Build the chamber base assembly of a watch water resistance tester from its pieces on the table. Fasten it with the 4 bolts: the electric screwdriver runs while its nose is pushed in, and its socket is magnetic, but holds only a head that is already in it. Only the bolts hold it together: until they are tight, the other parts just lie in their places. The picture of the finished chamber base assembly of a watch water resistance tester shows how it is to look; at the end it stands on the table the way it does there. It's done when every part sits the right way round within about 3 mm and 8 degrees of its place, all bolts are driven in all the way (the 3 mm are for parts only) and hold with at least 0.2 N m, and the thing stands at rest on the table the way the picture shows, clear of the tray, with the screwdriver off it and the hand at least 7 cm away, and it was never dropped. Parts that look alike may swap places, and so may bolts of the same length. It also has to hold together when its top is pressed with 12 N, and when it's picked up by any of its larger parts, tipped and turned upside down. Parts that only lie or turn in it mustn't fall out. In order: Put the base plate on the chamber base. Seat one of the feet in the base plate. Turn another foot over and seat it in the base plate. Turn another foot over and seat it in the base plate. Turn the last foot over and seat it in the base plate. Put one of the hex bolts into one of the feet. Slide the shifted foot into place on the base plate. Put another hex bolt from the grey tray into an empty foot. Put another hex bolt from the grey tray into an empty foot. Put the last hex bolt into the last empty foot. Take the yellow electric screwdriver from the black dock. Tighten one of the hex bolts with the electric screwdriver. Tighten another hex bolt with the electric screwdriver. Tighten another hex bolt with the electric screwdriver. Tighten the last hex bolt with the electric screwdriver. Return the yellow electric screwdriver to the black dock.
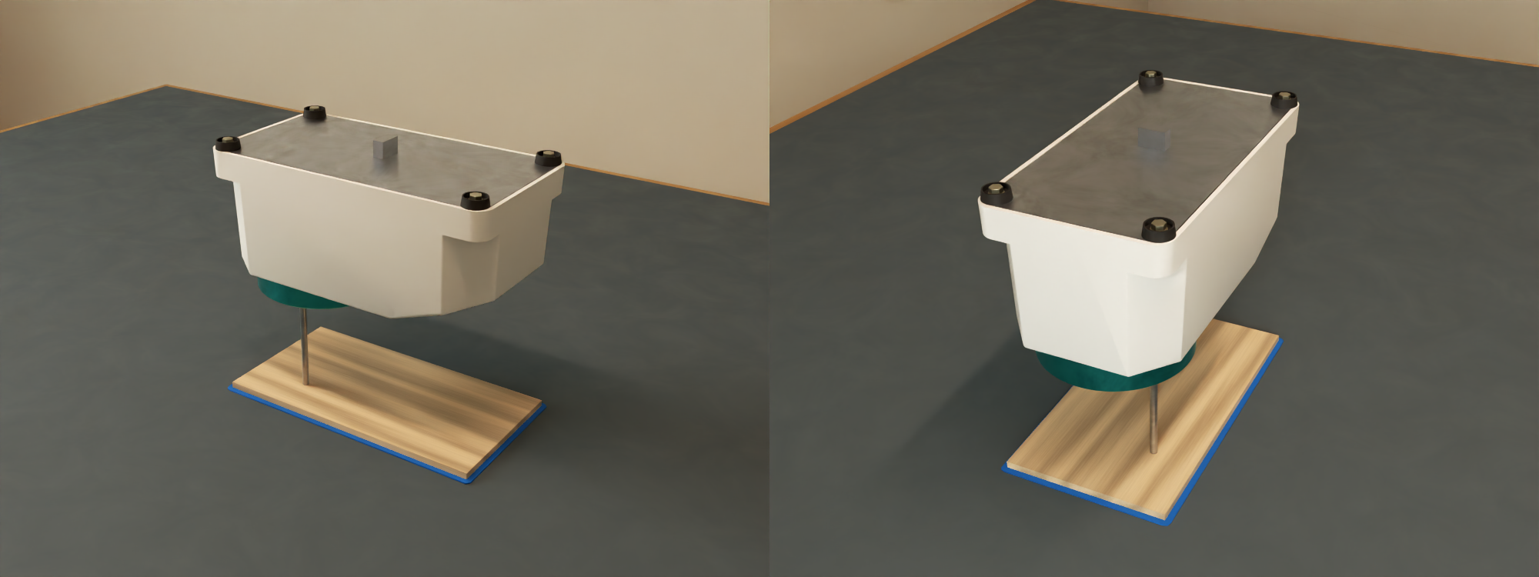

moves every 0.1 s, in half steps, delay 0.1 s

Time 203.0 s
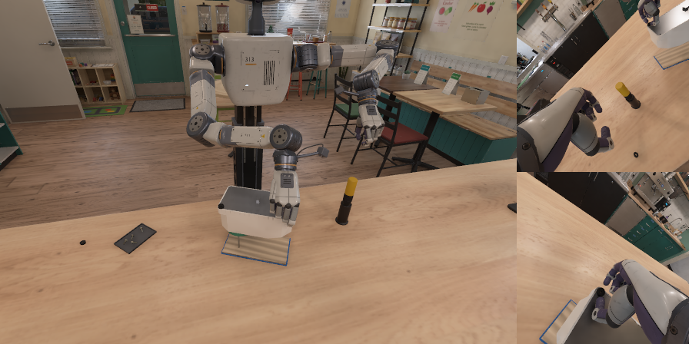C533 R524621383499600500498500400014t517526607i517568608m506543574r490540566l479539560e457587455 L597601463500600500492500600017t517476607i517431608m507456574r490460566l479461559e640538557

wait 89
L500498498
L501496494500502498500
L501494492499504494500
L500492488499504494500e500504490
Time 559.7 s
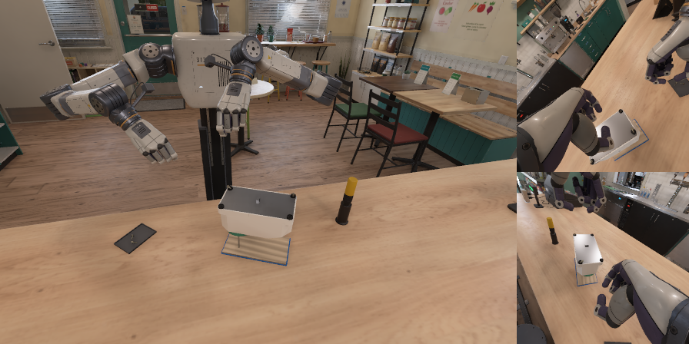C533 R438595419530591529569500428006t517532606i518562608m507543575r490540566l479539560e337569466 L482570416499600499517501598017t517475606i517430608m506456574r490460566l479461560e556553473

L498550500502444500500
L498580500500444498500
L498598500500446498500
L500606502500444500500e467548493
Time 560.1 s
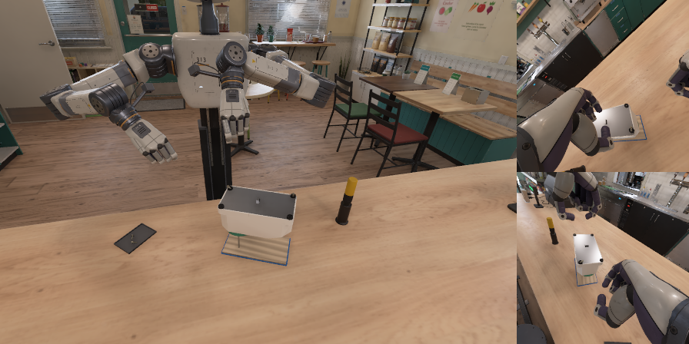C533 R438595419530591529569500428006t517532606i518562608m507543575r490540566l479539560e337569466 L482580416499600500482500598017t517475606i517430608m506456574r490460566l479461560e551557471

L500604502500446500500
L500600500500448498500e464532491
L498588500502454498500e470508489
L500572500500462500500e475490486
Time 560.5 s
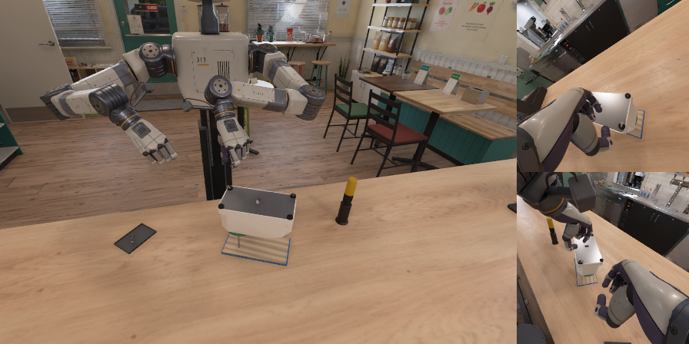C533 R438595419530591529569500428006t517532606i518562608m507543575r490540566l479539560e337569466 L482601416499600500446500584017t517475606i517430608m506456574r490460566l479461560e544567470

L500552500500472500500e482490489
L502538500500480500500e487494492
L500518500500490500500
L500506500
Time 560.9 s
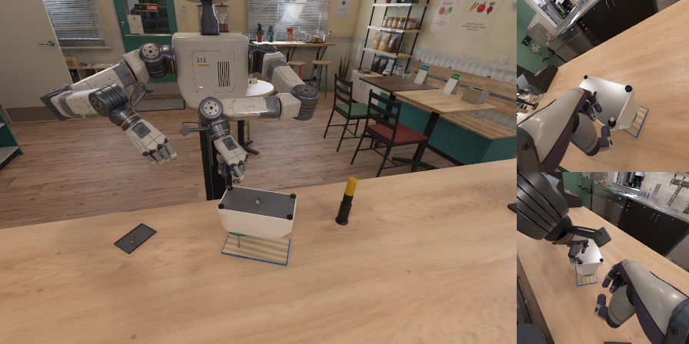C533 R438595419530591529569500428006t517532606i518562608m507543575r490540566l479539560e337570466 L482614416500600500428500569017t517475606i517430608m506456574r490460566l479461560e540565467

hold
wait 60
Lt500499500i500501500
L500504500t500497499i500503499m500500499r500500498l500500499
L500506500t500496499m500500497r500500497l501500497
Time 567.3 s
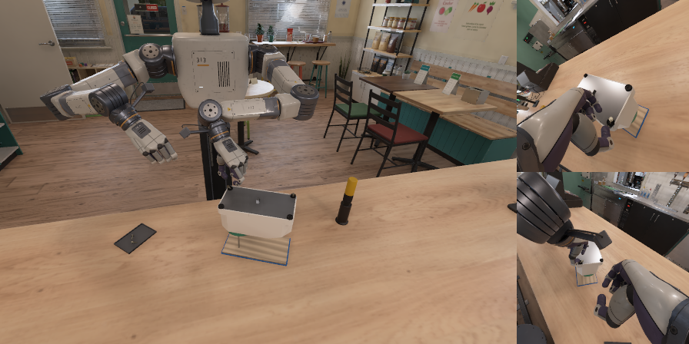C533 R438595419530591529569500428006t517532606i518562608m507543575r490540566l479539560e337570466 L482614416500600500428500569017t517475606i517430608m506456574r490460566l479461560e540565467

L500510500t500501500i500500501m500500501r499500500l501500500
L498512500t500502501i500499501r500500502l500500501
L498512500m500500502r500500502
L498512500
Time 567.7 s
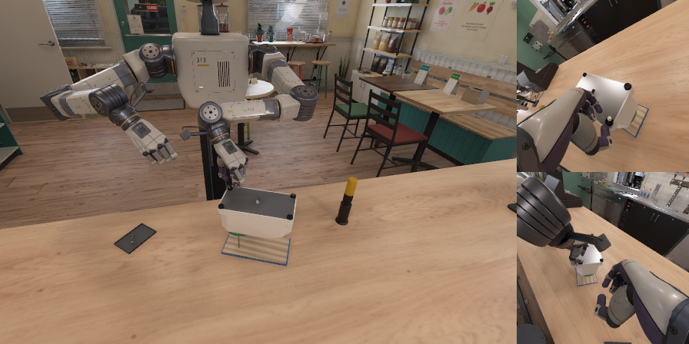C533 R438595419530591529569500428006t517532606i518562608m507543575r490540566l479539560e337570466 L482616416500600500428500569015t517474606i517432608m506456574r490460565l479461559e540566467

L500512500
L500512500
L500512500
L500512500
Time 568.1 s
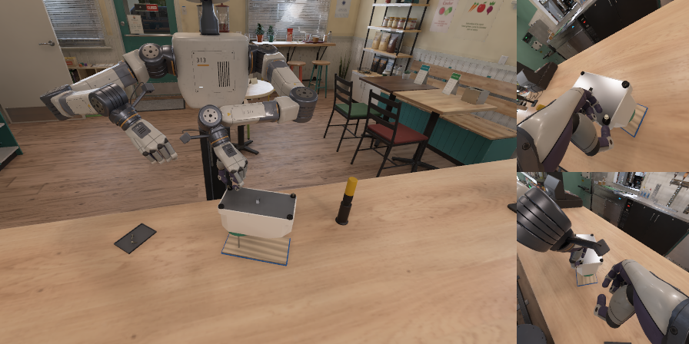C533 R438595419530591529569500428006t517532606i518562608m507543575r490540566l479539560e337570466 L481619416500600500428500569016t517475607i517431608m506456574r490460566l479461559e539568468

L500510500
L500508500
L500506500
L500506500
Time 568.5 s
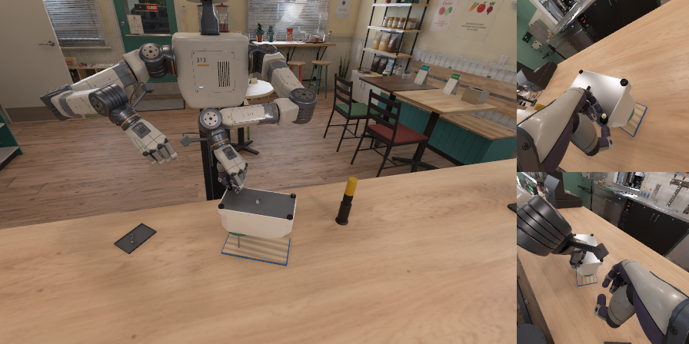C533 R438595419530591529569500428006t517532606i518562608m507543575r490540566l479539560e337570466 L481621416500600500428500569016t517475607i517431608m506456574r490460566l479461559e539569468

L500506500
L500500500
hold
hold
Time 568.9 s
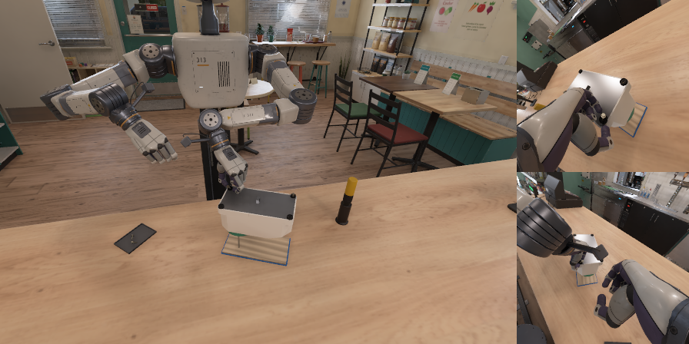C533 R438595419530591529569499428006t517532606i518562608m507543575r490540566l479539560e337570466 L481621416500600500428500569016t517475607i517432608m506456574r490460566l479461559e539569468

hold
hold
hold
hold
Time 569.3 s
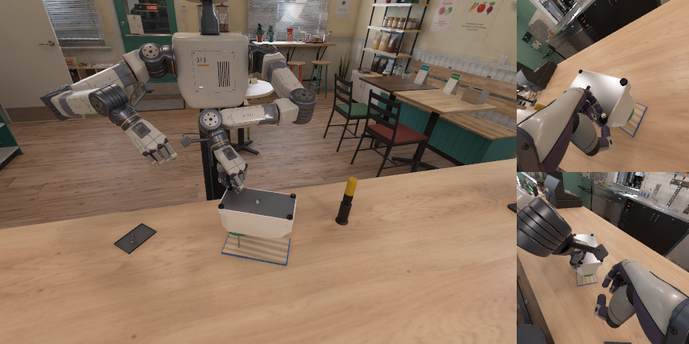C533 R438595419530591529569500428006t517532606i518562608m507543575r490540566l479539560e337570466 L481621416500600500428500569016t517475607i517432608m506456574r490460566l479461559e539569468

hold
Lt500495500i500505500
hold
Li500505500
Lt500498500i501505500
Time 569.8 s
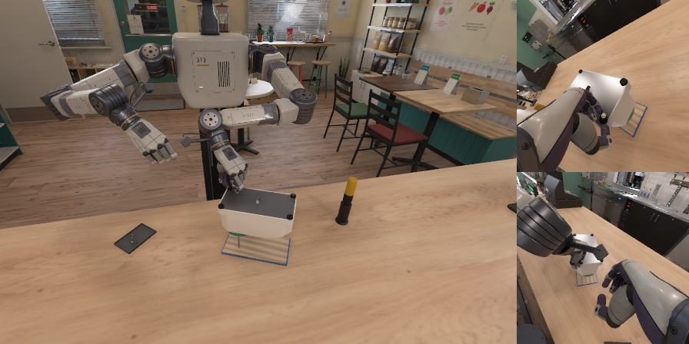C533 R438595419530591529569500428006t517532606i518562608m507543575r490540566l479539560e337570466 L481621416500600500428500569011t517471607i517435608m506456574r490460566l479461559e539569468

hold
Lt500498500i500503500
Lt500497500
Lt500497500
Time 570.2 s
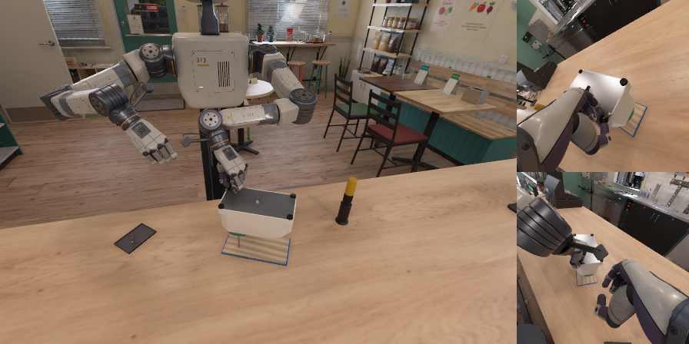C533 R438595419530591529569500428006t517532606i518562608m507543575r490540566l479539560e337570466 L481621416500600500428500569006t517469607i518439608m506456574r490460566l479461559e539569468

Lt500500499i500502499m500500499r500500499
Lt501500498i501504498m500500497r500500497l500500498
hold
Lt500497499m500500497r500500497l501500497
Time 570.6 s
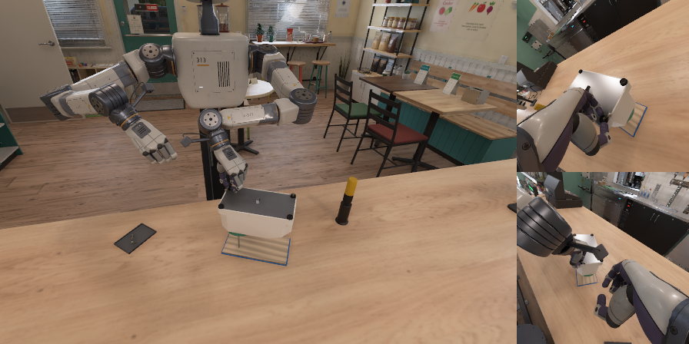C533 R438595419530591529569500428006t517532606i518562608m507543575r490540566l479539560e337570466 L481621416500600500428500569005t518469606i518441607m506456572r490460564l479461558e539569468

Li500503499m500500497r500500497
Lm500500497l501499498
Lt500498499m500500497r500499498l500499498
Lr500499498
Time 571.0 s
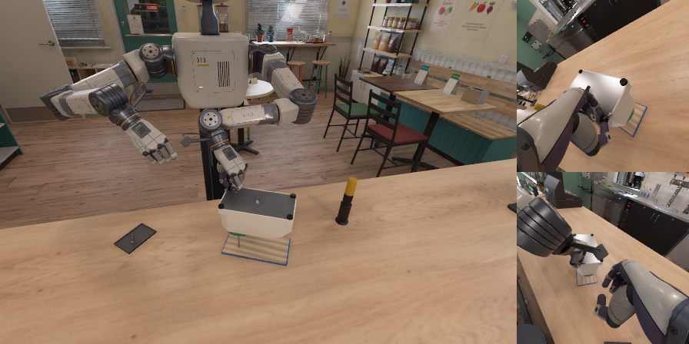C533 R437595419530591529569499428006t517532606i518562608m507543575r490540566l479539560e337570466 L481621416500600500428500569005t518468606i518440608m506456568r490460561l479460555e539569468

Lm500500498l500499498
Lr500499499
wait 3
L500500500
L500498502
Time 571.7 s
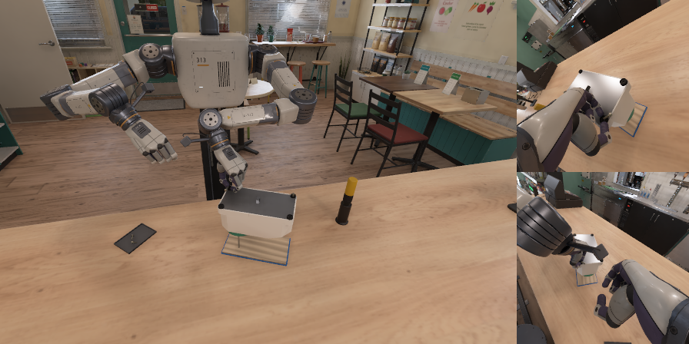C533 R438595419530591529569500428006t517532606i518562608m507543575r490540566l479539560e337570466 L481621416500600500428500569005t518468606i518440608m506456566r490458559l479459553e539569468

hold
L503498504
L503498504
L503498504
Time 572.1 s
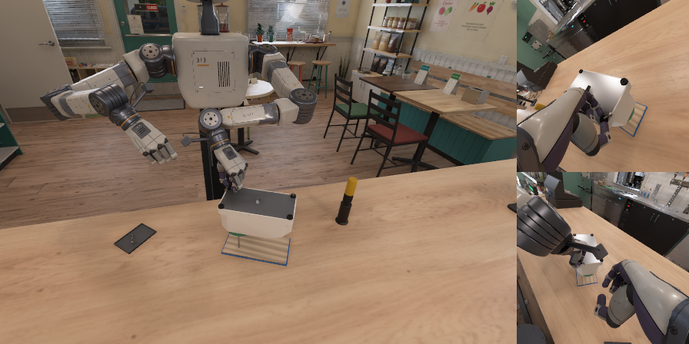C533 R438595419530591529569500428006t517532606i518562608m507543575r490540566l479539560e337570466 L482621417500600500428500569005t518468607i518440608m506456566r490458559l479459553e539569468

L501500504
L501500506t499498499
hold
L503500504i501504498
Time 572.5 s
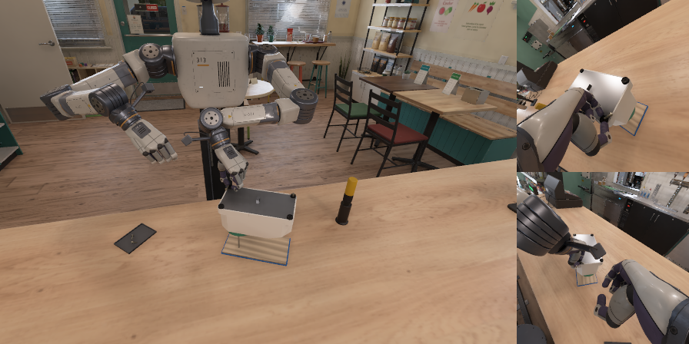C533 R438595419530591529569500428006t517532606i518562608m507543575r490540566l479539560e337570466 L482621418500600500428500569005t517468607i518440608m506456566r490458559l479459553e540569468

hold
hold
hold
hold
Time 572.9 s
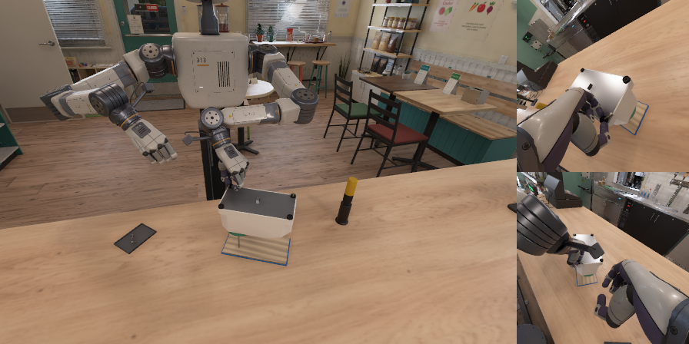C533 R438595419530591529569500428006t517532606i518562608m507543575r490540566l479539560e337570466 L482621418500600500428500569005t517468607i518440608m506456566r490458559l479459553e541569469

hold
hold
hold
hold
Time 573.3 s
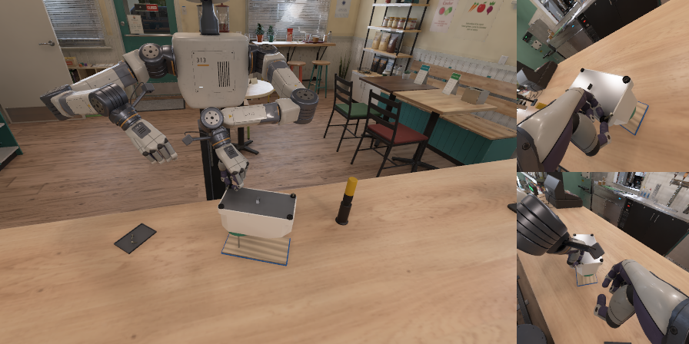C533 R438595419530591529569500428006t517532606i518562608m507543575r490540566l479539560e337570466 L482621418500600500428500569005t517468607i518440608m506456566r490458559l479459553e540569469

R500502500 L500502500
hold
R500502500
hold
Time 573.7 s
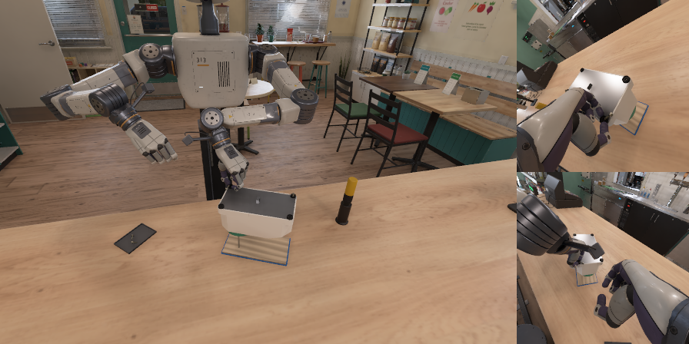C533 R438595419530591529569500428006t517532606i518562608m507543575r490540566l479539560e337570466 L482621418500600500428500569005t517468607i518440608m506456566r490458559l479459553e540569469

hold
hold
hold
hold
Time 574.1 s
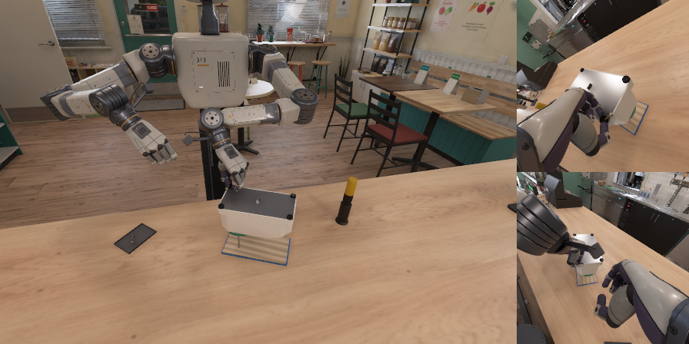C533 R438595419530591529569500428006t517532606i518562608m507543575r490540566l479539560e337570466 L482621418500600500428500569005t517468607i518440608m506456566r490458559l479459553e540569469

hold
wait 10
Lt501498498
hold
hold
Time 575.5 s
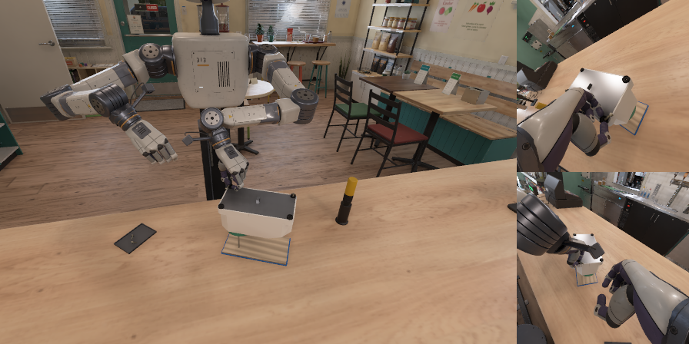C533 R438595419530591529569500428006t517532606i518562608m507543575r490540566l479539560e337570466 L482621418500600500428500569005t518468606i518440608m506456566r490458559l479459553e540569469

Lt500499499
hold
hold
hold
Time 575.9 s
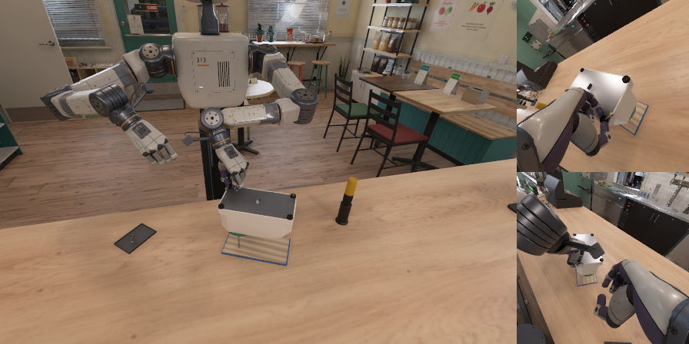C533 R438595419530591529569500428006t517532606i518562608m507543575r490540566l479539560e337570466 L482621418500600500428500569005t518468606i518440608m506456566r490458559l479459553e540569469

hold
hold
hold
hold
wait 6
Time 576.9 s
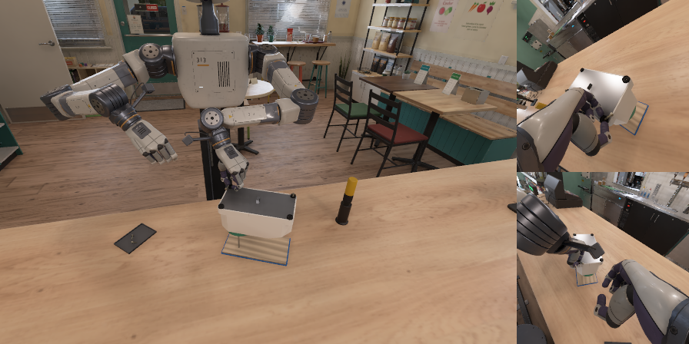C533 R438595419530591529569500428006t517532606i518562608m507543575r490540566l479539560e337570466 L482621418500600500428500569005t518468607i518440608m506456566r490458559l479459553e540569469

hold
hold
Lt499499499
hold
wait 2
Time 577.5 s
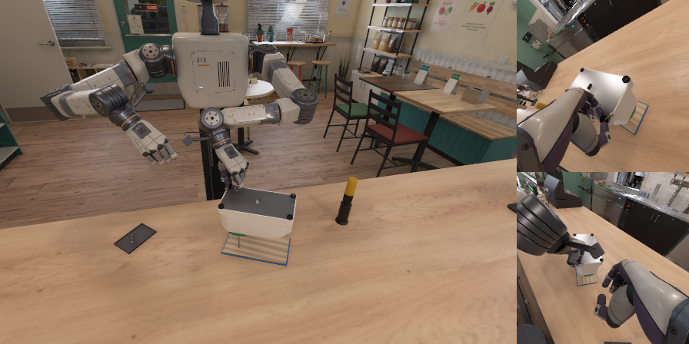C533 R438595419530591529569500428006t517532606i518562608m507543575r490540566l479539560e337570466 L482621418500600500428500569005t518468607i518440608m506456566r490458559l479459553e540569469

hold
hold
hold
hold
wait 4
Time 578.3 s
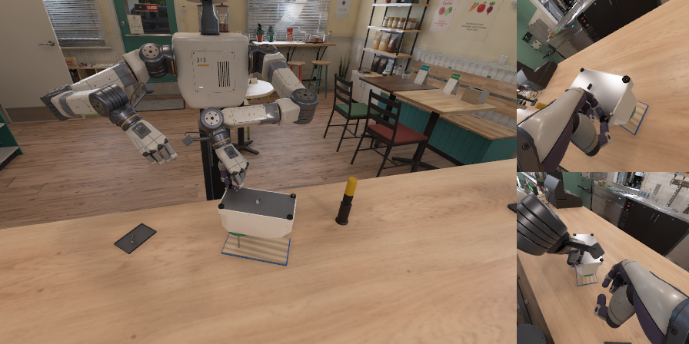C533 R438595419530591529569500428006t517532606i518562608m507543575r490540566l479539560e337570466 L482621418500600500428500569005t517468607i518440608m506456566r490458559l479459553e540569469

hold
hold
hold
hold
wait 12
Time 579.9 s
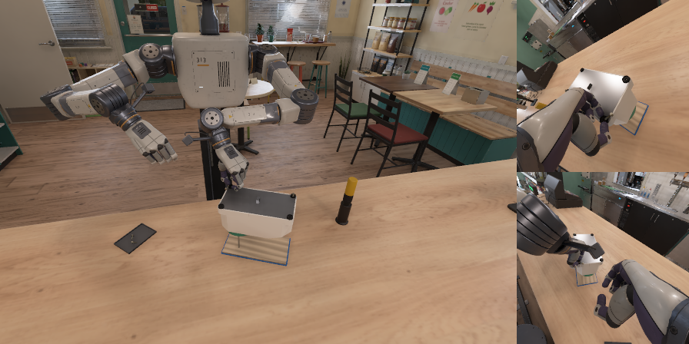C533 R438595419530591529569500428006t517532606i518562608m507543575r490540566l479539560e337570466 L482621418500600500428500569005t517468607i518440608m506456566r490458559l479459553e540569469

hold
hold
hold
hold
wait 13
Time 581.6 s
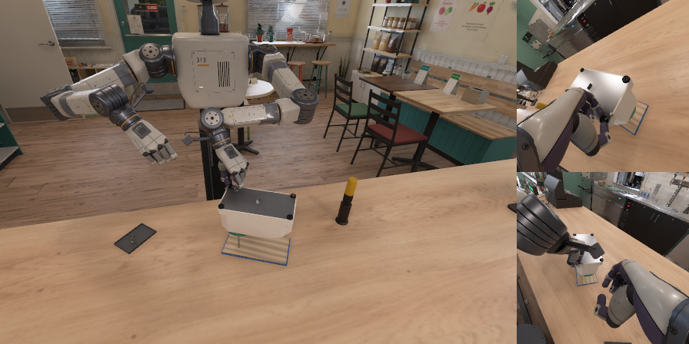C533 R438595419530591529569500428006t517532606i518562608m507543575r490540566l479539560e337570466 L482621418500600500428500569005t517468607i518440608m506456566r490458559l479459553e540569469

hold
Li500503498
Lt500499500i500501500
Lt500501500i500499500
Lt500504501i500497500
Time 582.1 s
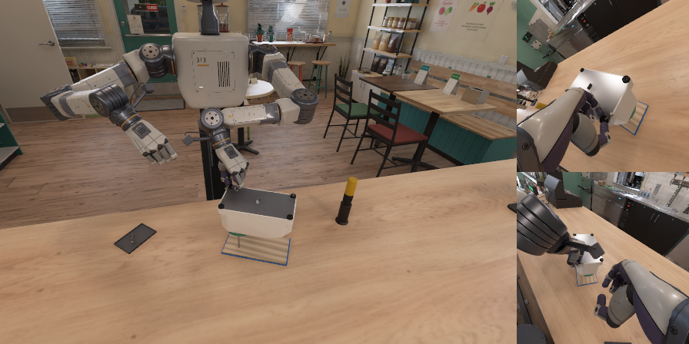C533 R438595419530591529569500428006t517532606i518562608m507543575r490540566l479539560e337570466 L482621418500600500428500569005t517468607i518440608m506456566r490458559l479459553e540569469

Lt500504500i500496500
Lt500502500m500500501r500500501l500500501
Lt500503499i499495500m500500504r500500502l500501502
Lm500500506
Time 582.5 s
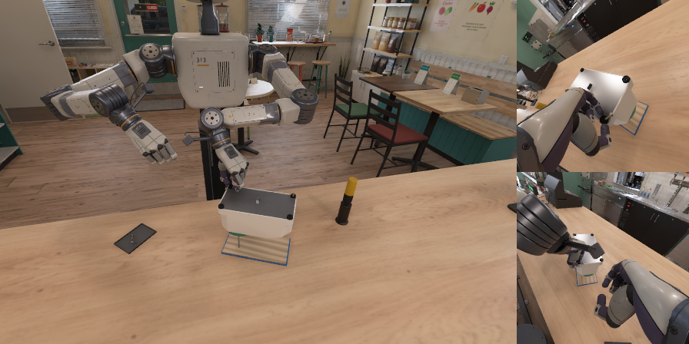C533 R438595419530591529569500428006t517532606i518562608m507543575r490540566l479539560e337570466 L482621418500600500428500569011t517472607i518436608m506456567r490458560l479459554e540569469

Lm500500506r500500502
Lr500500502l500500502
Lm500500502
Lr499500502l500500502
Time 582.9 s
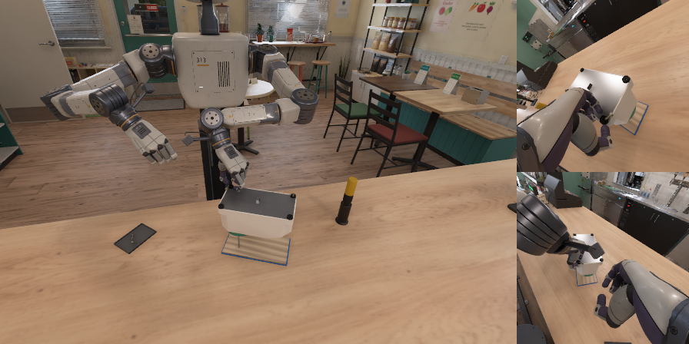C533 R438595419530591529569500428006t517532606i518562608m507543575r490540566l479539560e337570466 L482621418500600500428500569015t517474606i517433608m506456573r490459562l479460556e540569469

Lm500500501l500500502
Lr500500502
L498498498
L495498497r500501501l500501501
L495498495r500501501
L493500495
